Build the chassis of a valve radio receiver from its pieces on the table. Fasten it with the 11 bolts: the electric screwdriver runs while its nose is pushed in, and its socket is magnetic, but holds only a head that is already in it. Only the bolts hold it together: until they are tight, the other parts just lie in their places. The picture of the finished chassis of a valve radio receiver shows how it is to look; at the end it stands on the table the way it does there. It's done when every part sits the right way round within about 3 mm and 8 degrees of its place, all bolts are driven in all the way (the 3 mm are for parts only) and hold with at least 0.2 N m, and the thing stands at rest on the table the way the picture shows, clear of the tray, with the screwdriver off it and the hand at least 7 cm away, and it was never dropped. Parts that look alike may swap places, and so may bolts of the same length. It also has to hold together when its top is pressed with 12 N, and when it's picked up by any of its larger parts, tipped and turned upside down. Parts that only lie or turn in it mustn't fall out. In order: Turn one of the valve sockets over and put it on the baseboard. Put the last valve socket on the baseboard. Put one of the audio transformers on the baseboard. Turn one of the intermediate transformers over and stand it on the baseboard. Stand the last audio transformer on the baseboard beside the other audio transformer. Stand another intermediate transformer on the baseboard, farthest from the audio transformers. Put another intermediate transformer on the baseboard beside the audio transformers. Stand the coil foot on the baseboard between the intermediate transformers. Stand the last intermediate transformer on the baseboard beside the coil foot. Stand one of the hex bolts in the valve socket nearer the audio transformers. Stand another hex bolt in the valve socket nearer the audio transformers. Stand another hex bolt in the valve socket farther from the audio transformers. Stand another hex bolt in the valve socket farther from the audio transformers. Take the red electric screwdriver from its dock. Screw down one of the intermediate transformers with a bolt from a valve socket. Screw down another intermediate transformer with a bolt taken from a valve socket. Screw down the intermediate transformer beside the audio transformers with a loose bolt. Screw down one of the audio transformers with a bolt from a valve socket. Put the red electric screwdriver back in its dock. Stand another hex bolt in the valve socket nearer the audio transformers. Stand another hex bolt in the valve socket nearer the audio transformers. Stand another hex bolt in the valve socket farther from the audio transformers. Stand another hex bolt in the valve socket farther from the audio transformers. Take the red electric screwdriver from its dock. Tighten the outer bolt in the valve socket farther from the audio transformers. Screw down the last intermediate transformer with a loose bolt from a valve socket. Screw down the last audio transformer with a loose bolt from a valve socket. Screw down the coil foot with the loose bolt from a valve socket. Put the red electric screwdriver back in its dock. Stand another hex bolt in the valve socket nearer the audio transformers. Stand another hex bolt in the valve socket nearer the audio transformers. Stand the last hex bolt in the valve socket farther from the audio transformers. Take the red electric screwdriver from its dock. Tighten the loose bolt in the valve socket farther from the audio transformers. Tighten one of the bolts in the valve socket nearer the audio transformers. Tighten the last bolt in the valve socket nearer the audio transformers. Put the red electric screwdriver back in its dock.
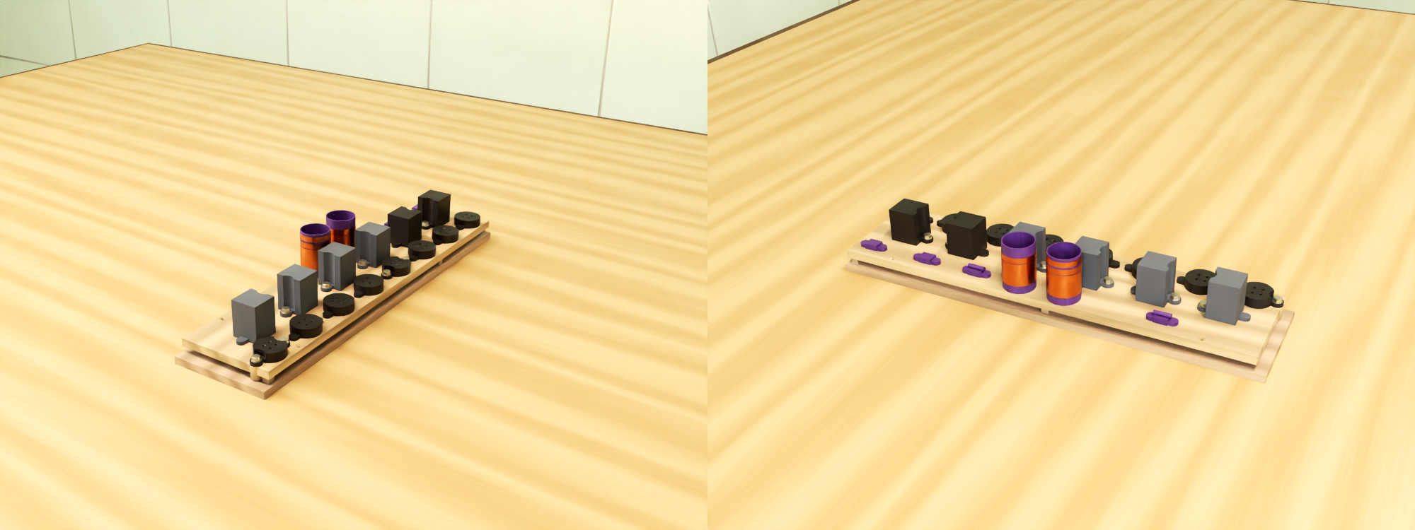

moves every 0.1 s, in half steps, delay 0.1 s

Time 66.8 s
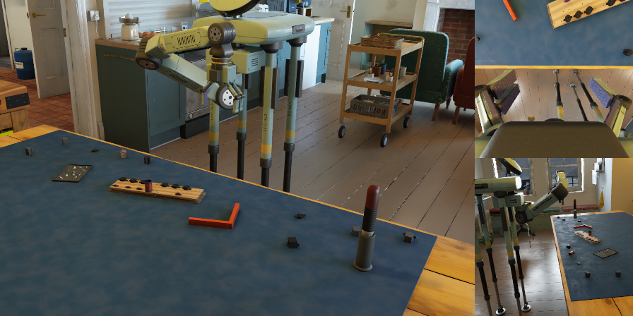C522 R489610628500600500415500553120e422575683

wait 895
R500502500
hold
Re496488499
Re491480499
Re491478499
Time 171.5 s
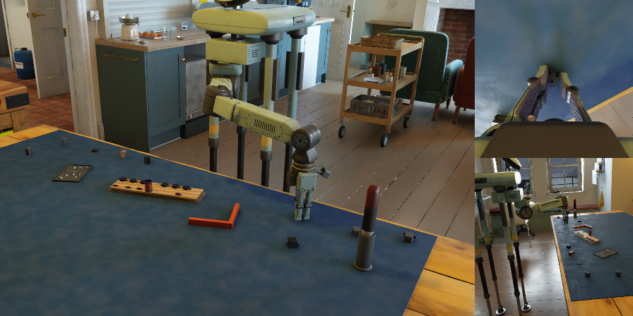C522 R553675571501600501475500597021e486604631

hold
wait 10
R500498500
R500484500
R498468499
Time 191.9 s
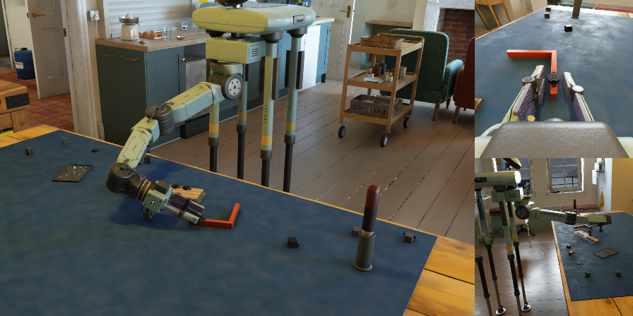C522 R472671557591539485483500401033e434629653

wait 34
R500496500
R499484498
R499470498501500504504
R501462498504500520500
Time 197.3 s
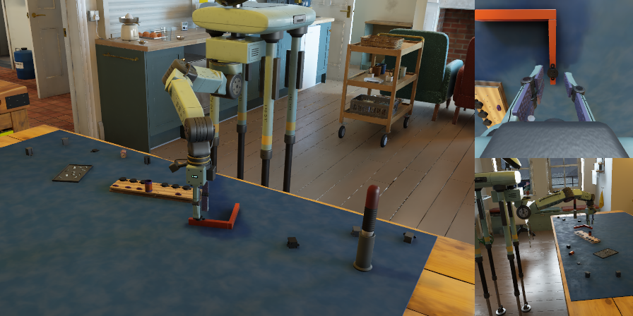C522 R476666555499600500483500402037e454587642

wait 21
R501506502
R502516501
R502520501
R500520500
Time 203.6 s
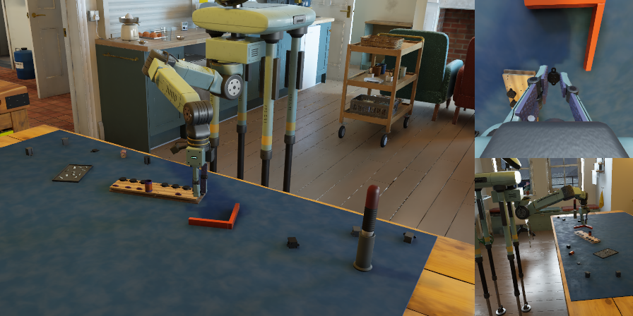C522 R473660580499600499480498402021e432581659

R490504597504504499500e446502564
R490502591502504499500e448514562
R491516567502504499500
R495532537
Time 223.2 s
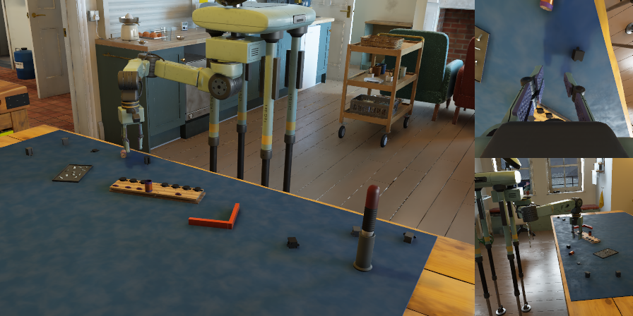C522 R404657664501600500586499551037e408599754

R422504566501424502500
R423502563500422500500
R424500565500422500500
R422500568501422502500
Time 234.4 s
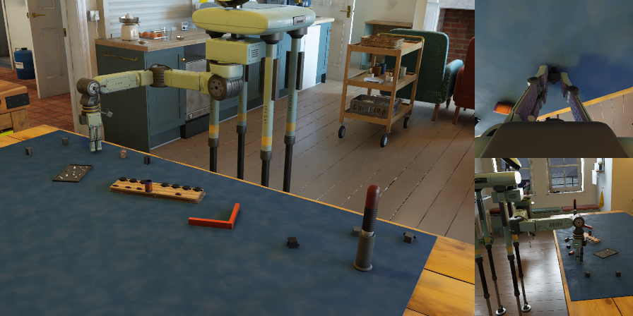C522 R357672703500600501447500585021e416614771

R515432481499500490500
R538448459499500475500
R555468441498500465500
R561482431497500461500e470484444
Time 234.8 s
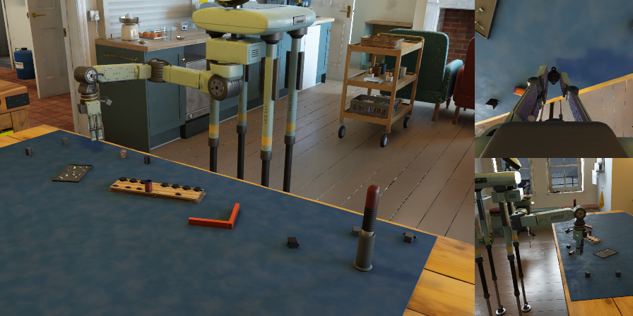C522 R361660698509600500447505585021e414608767

R561486427496500459500
R565486419497500457500e470504436
R567488419497500457500e474502437
R566490423496500459500e480496441
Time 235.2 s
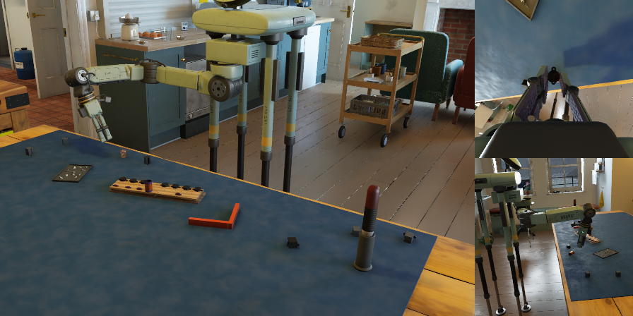C522 R375656682538592497451523584021e407607755

R568488427496502459500
R568482427496502459500
R568482429496500459500
R564484428495500457500e489534443
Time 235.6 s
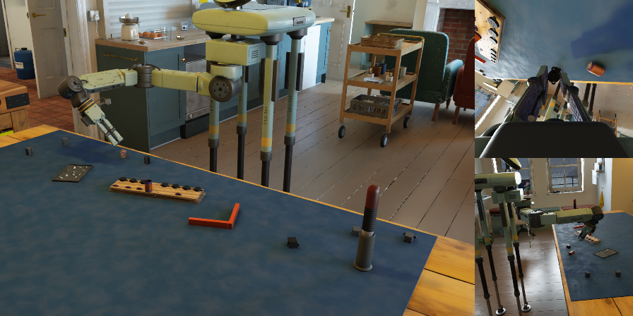C522 R390653666564577495461538584021e403609742

R555486433497500461500
R551490441498500467500
R542494454498502473500
R531494465498502480500
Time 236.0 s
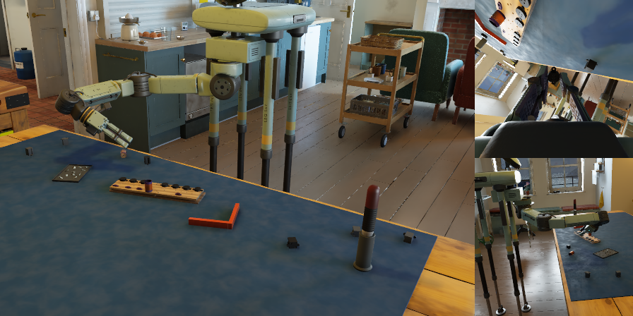C522 R402650651583555494473549583021e401617730

R518498482
R508500491499500496500
hold
hold
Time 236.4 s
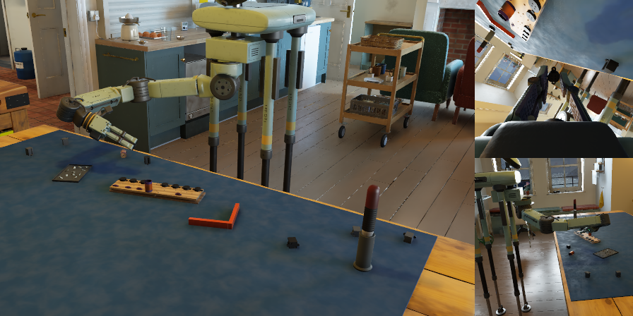C522 R407649646588547493478553582021e401621727

hold
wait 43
R500500500502502501500
R503502497511508503500
R508504493525514505500
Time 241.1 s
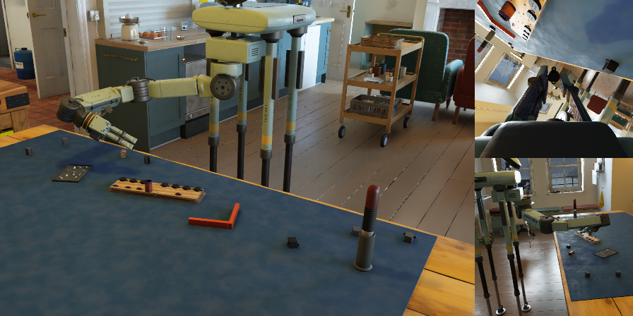C522 R407649646588547493479552583021e401620727

R513504488540524509500e496460501
R516504483554532513500
R516502483558538513500
R515504481561542515500
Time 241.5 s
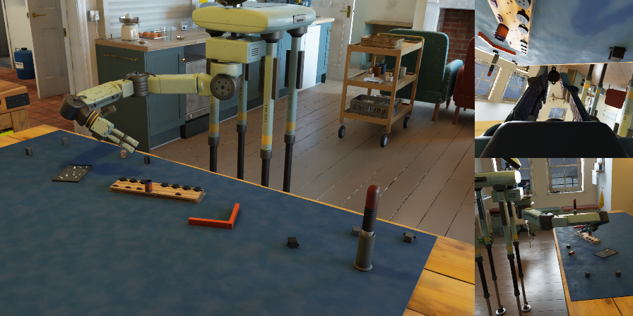C522 R409650644583555493491525596021e401613728

R515504481559546515500
R517504480559548515500e506430492
R516504483557550516500
R515504481555552517500
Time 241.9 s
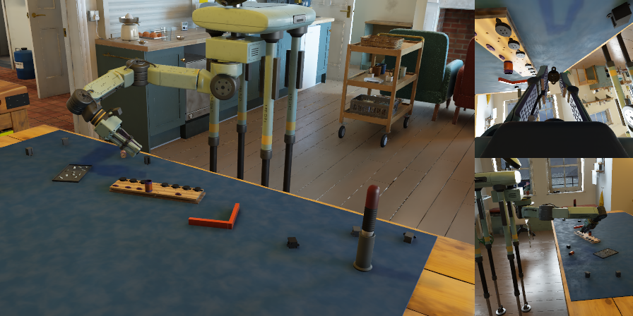C522 R413651640574567495524481595021e401599726

R515502481553556517500
R517502480551558518500
R519502480547560517500e515450487
R517504480545560516500e508480491
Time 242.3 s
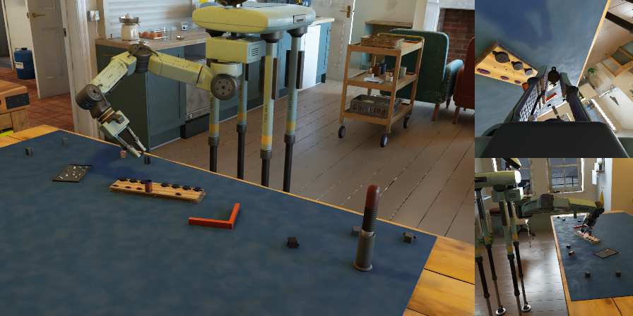C522 R417652635561579496566451557021e405582722

R517506480543562516500e502496493
R516506478541564517500e500500492
R516504478539564517500e499502490
R514504479536566516500e498504486
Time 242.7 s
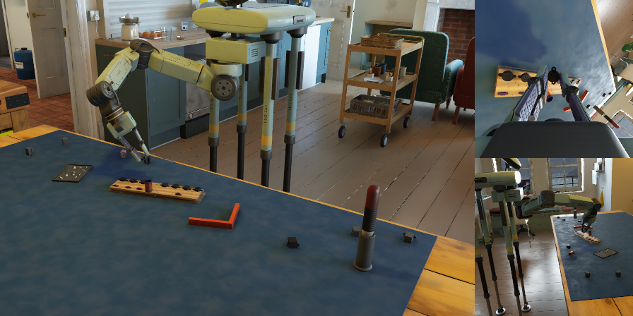C522 R420653631551586496586450511021e405582720

R516502478534568517500e500500485
R516502478532570517500e501498483
R517502480529572518500e502496480
R517504480527572519500e504496478
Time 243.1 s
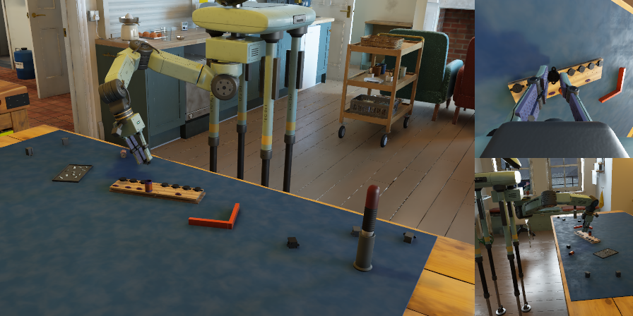C522 R424654626537593497583465456021e405582717

R515504481522572518500e503498476
R518504482520572519500e501502477
R518502482518572518500e501506475
R518504482516574518500e504500472
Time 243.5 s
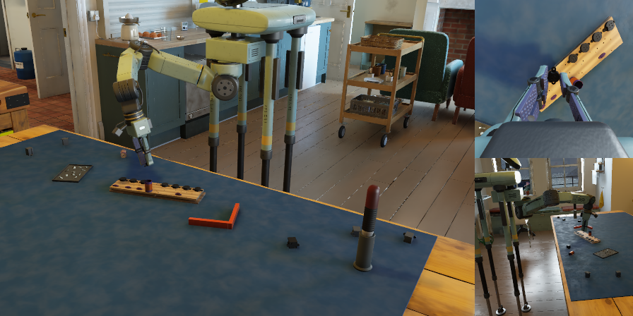C522 R427655622522598498550487414021e406581712

R518504482512576519500e503500470
R518506482508572520500e501510468
R512516484505560515500
R509530489504544511500
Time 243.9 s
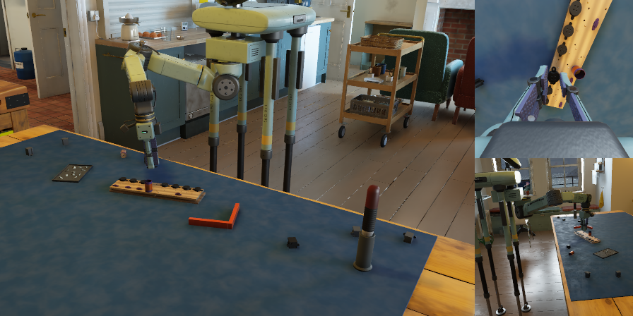C522 R431656618507600499498499400021e406583706

R505540494502526506500
R502544499501510502500
R501542502e494526494
R500534500
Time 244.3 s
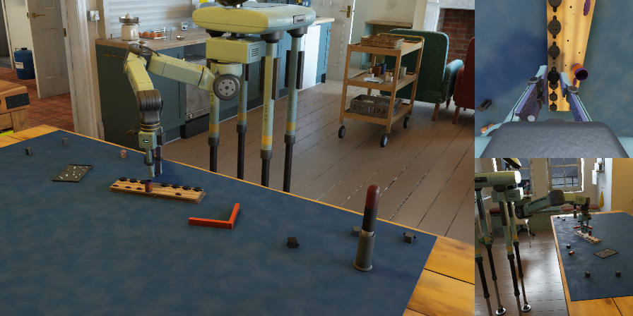C522 R432664616501600500476500403021e407583701

R500518500
R500504500
hold
hold
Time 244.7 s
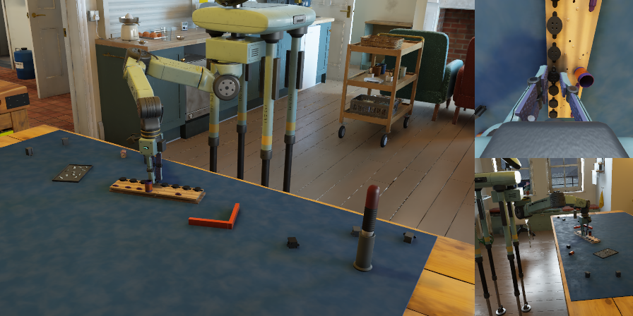C522 R432668616501600500476500403021e406586701

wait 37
R500504500501500502500
R502508499502500506500
hold
R502504499
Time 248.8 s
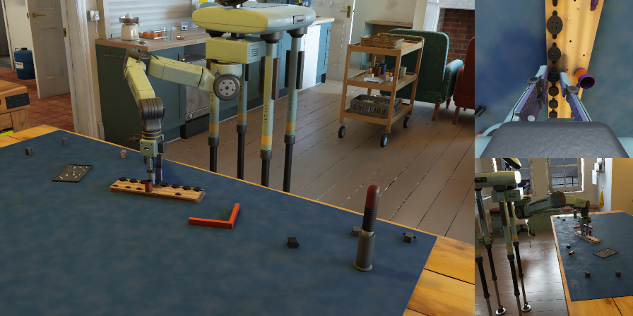C522 R433669616499600501476500403021e406586700

hold
R502502499
R502502499
hold
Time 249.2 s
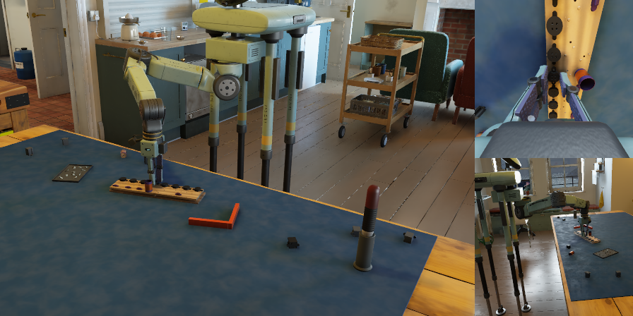C522 R433670616499600501476500403021e406586699

R500502500
R498504501
hold
R500502500
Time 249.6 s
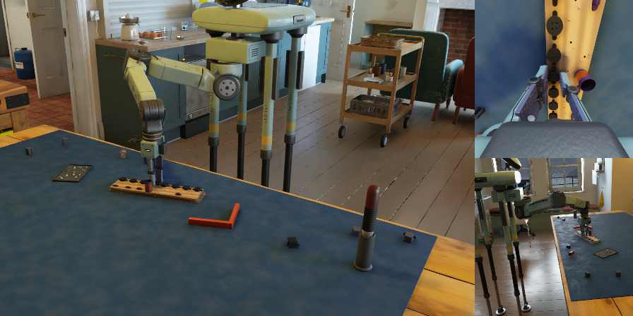C522 R433670616499600501476500403021e406586699

R501502502
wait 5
R500502500
R500500500
R500500500500500500515
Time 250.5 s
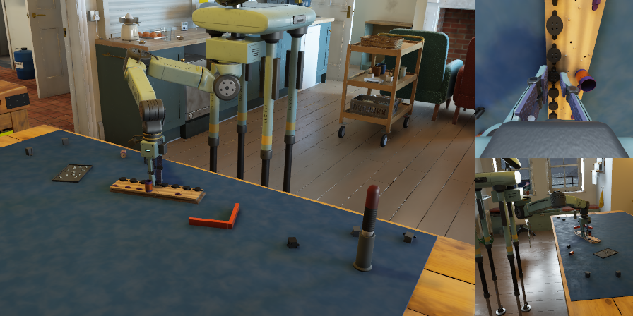C522 R433670616499600501476500403021e406587699

R500500500500500500506
hold
hold
R502496499
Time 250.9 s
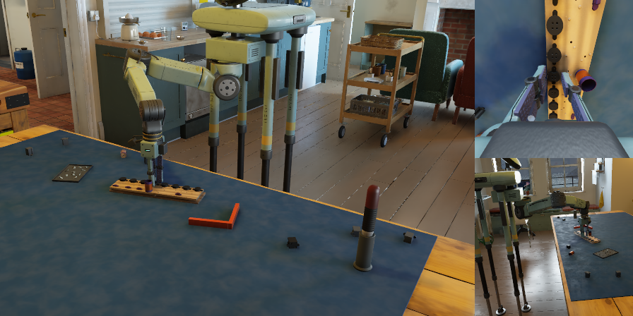C522 R433670616499600501476500403027e406587699

R502490499
R500486500
R498486501
R498488501
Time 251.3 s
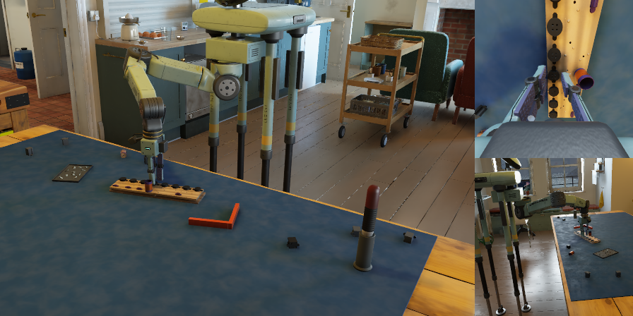C522 R433668616499600501476500403027e407586699

hold
hold
hold
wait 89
R500494500
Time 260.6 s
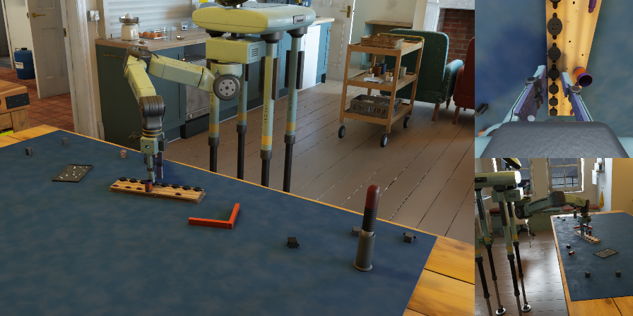C522 R433667616499600501476500403027e407585700

R498482501
R497466505500504500507
R495454518500510500500e499488525
R492456536500518500500e491502545
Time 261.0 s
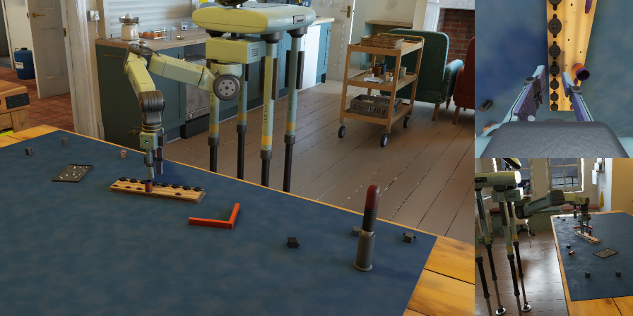C522 R432662617499600501474500403034e407583701

R484474563500530500500
R478492586500540500500e493490588
R476500593500544500500
R477502591499546498500
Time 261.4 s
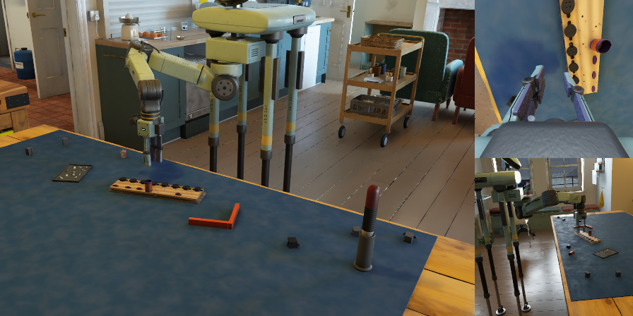C522 R429657632499600500452499413034e406581715

R476502591501546498500
R475500596502544499500e510512600
R471498597502544499500e513524605
R468498593501544498500
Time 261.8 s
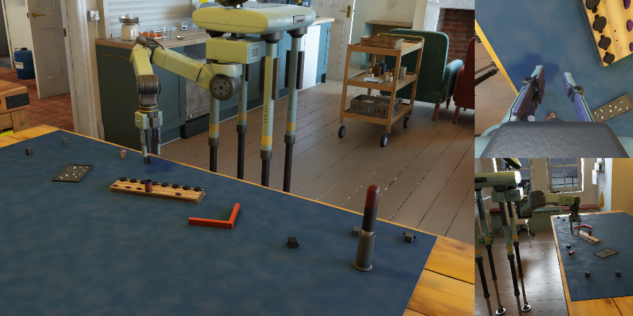C522 R424657652499600500425499433034e407580737

R471496590502544499500
R478500580502540499500
R482512564502532499500
R486524544502522499500
